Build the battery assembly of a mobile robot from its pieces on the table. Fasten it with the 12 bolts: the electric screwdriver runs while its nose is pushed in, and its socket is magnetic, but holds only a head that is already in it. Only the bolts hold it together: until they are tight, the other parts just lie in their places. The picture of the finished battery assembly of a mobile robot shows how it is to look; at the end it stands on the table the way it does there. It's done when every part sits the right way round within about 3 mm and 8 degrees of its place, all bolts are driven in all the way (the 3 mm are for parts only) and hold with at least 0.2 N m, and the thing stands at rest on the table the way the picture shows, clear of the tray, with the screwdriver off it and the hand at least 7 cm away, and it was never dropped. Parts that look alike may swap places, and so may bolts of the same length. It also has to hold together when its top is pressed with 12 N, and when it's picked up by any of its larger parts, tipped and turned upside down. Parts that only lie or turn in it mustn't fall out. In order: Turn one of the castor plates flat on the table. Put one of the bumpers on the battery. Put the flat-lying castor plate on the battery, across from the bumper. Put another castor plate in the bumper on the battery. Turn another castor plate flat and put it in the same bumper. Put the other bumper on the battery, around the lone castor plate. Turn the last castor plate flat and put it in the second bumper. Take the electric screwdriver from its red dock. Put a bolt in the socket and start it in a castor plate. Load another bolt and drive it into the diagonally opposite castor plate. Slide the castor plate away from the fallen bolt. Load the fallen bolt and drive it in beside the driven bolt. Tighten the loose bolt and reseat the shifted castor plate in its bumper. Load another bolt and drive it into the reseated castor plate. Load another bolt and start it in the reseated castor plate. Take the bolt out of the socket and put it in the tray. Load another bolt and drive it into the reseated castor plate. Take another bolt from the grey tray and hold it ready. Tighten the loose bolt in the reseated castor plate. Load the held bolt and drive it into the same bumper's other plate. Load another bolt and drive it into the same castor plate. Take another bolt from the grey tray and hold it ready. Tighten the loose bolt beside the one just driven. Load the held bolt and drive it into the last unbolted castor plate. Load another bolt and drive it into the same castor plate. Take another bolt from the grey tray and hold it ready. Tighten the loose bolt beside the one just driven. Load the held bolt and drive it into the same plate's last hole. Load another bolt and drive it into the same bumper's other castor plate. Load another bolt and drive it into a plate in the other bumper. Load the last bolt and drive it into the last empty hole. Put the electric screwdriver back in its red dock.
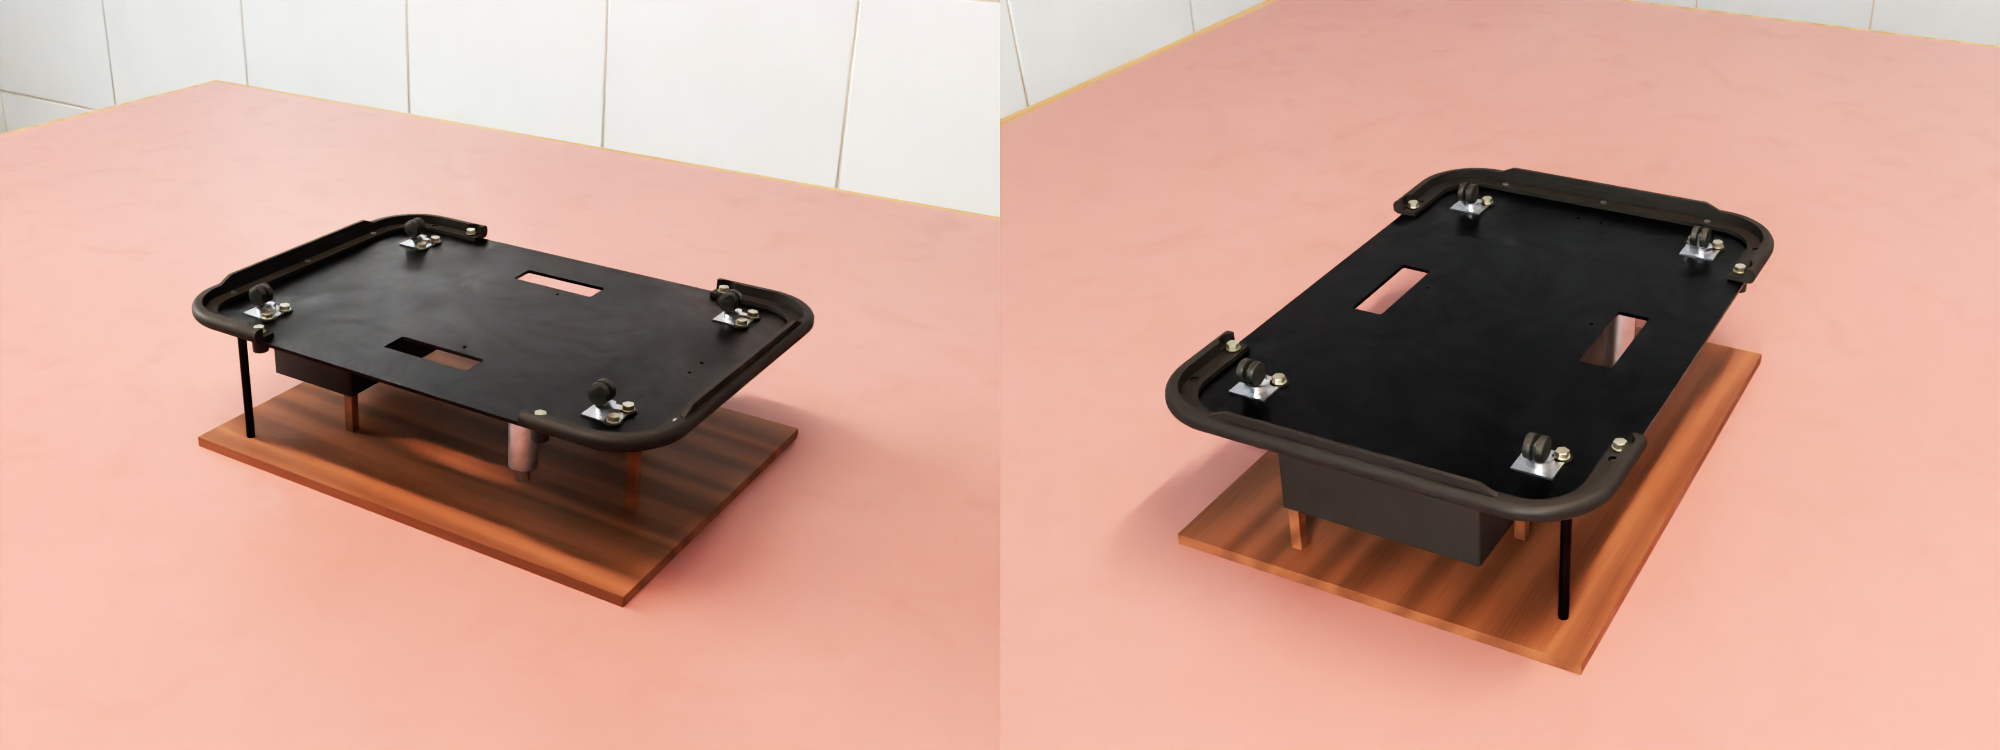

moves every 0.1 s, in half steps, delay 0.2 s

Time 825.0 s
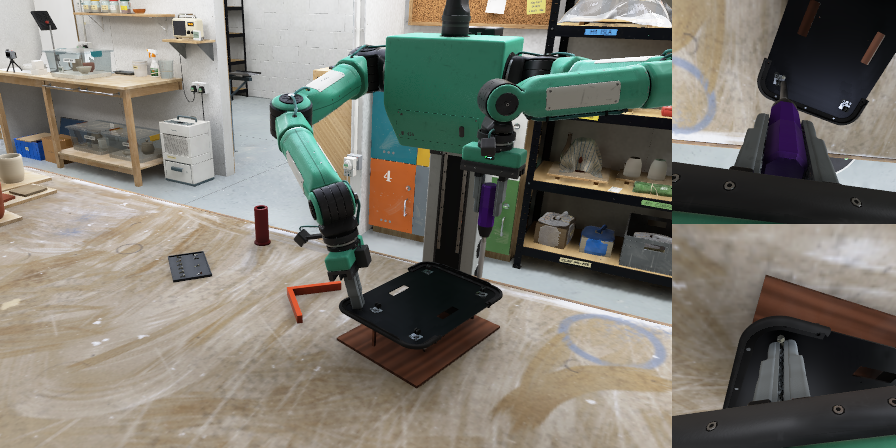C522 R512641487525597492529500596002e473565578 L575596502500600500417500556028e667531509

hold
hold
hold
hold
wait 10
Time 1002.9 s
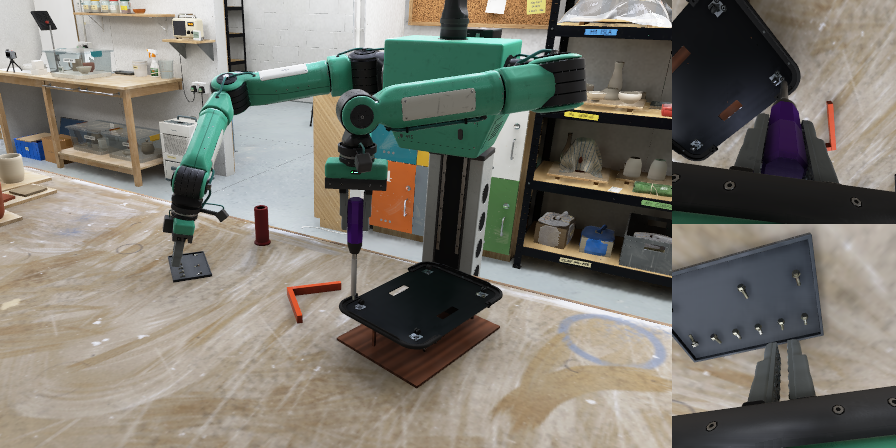C522 R399655558476597492531500405008e424561647 L510599488500600500400500509028e601533506

hold
hold
hold
hold
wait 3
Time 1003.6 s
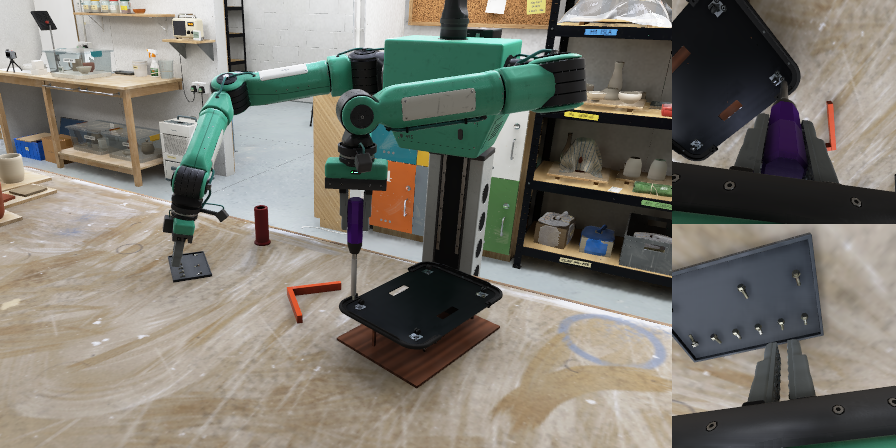C522 R399655558476597492531500405008e424561647 L510599488500600500400500509028e601533506

hold
hold
hold
hold
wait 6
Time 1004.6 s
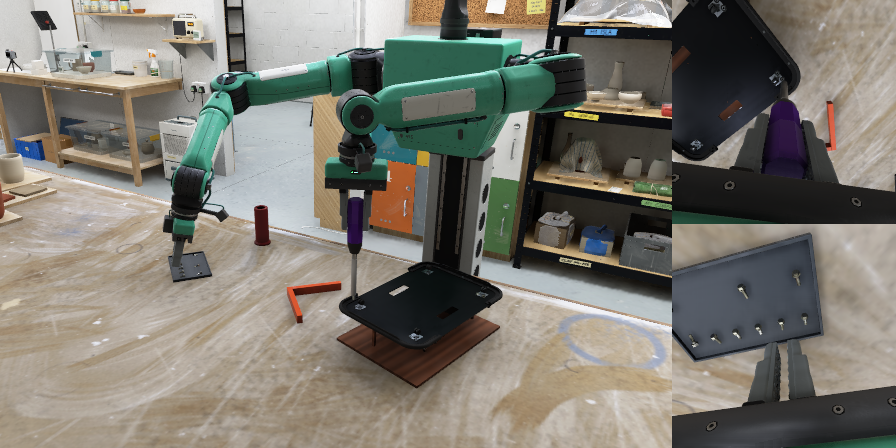C522 R399655558476597492531500405008e424561647 L510599488500600500400500509028e601533506

hold
hold
hold
hold
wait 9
